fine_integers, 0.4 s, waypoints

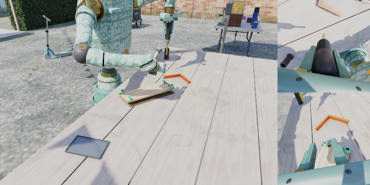R 463 -166 153, 4 88 -47, 100 -4 1, 34. L 393 153 288, 0 0 -100, -58 -81 0, 36. Base. Camera 808 -1164 577, -38 79 -48, 90 43 0
46287,-16559,15258,-15940,-15411,-9609,3389,39265,15281,28769,29900,-9597,25,3579,0,0,0

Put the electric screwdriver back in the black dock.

46525,-18829,17854,-15914,-15415,-9599,3389,36393,24091,29884,29942,-9589,-63,2521,3,22,-1
